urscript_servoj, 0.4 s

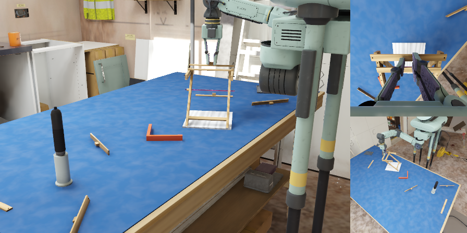R joints 83 107 -76 90 -72 103 75, 648 -302 237, 1 1 -100, -90 -44 -1, 17. Torso joints 616. Base. Camera -184 1107 529, 56 -77 -32, -81 -59 -1
servoj([1.4569, 1.8664, -1.3211, 1.5721, -1.2629, 1.7997, 1.3053])
rq_move(218)
set_torso([0.616])
set_base([0.000, 0.000, 0.0000])

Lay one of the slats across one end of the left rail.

servoj([1.4636, 1.8538, -1.3313, 1.5892, -1.2723, 1.7847, 1.3092])
rq_move(225)
